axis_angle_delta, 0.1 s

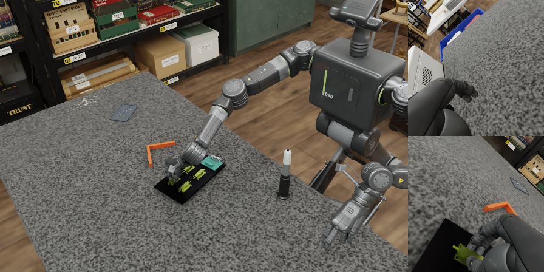R 640 -327 37, 3 -6 -100, 16 -99 7, 3, tips 16 40 123, 24 57 125, 6 58 124, -10 43 56, -22 42 51. L 478 331 171, 0 0 -100, -100 1 0, 87, tips 15 4 124, 24 -98 126, 6 -98 125, -10 -40 66, -21 -40 60. Base. Camera 1210 706 1155, -46 -64 -61, -79 61 -5

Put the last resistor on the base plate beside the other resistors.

right position: 0.0 -0.1 0.1; rotation: 0.63 0.77 -0.11 0.1; gripper: 0.0; thumb: 0.3 1.3 -0.5; index: -0.1 -0.8 -0.2; middle: 0.0 -0.7 -0.4; ring: 0.0 0.0 0.0; little: 0.0 0.0 0.0
left position: 0.1 0.0 0.0; rotation: 0.82 -0.58 -0.01 0.1; gripper: 8.7; thumb: 0.0 0.0 0.0; middle: 0.0 0.0 0.0; ring: 0.0 0.0 0.0; little: 0.0 0.0 0.0
base: 0.0 0.0 0.0
